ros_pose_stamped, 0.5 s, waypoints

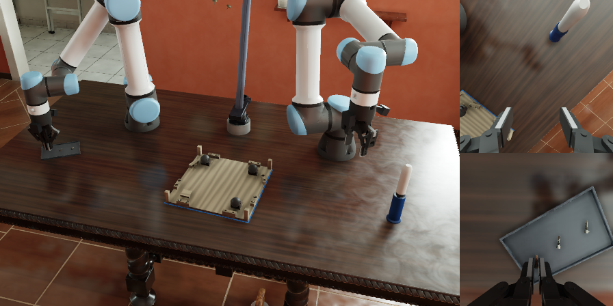R 375 -682 45, 0 0 -100, -3 100 0, 6. L 469 469 296, -1 0 -100, 77 64 -1, 63. Camera 1724 401 1075, -80 -20 -56, -25 97 1
right_pose: {position: {x: 0.3750, y: -0.6818, z: 0.0453}, orientation: {x: -0.015, y: 1.000, z: 0.002, w: 0.001}}
right_gripper: {position: 0.0061}
left_pose: {position: {x: 0.4691, y: 0.4686, z: 0.2957}, orientation: {x: -0.424, y: -0.906, z: 0.001, w: 0.004}}
left_gripper: {position: 0.0627}

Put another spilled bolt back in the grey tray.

right_pose: {position: {x: 0.3742, y: -0.6871, z: 0.0427}, orientation: {x: -0.009, y: 1.000, z: -0.001, w: 0.000}}
right_gripper: {position: 0.0003}
left_pose: {position: {x: 0.4691, y: 0.4687, z: 0.2956}, orientation: {x: -0.424, y: -0.906, z: 0.001, w: 0.004}}
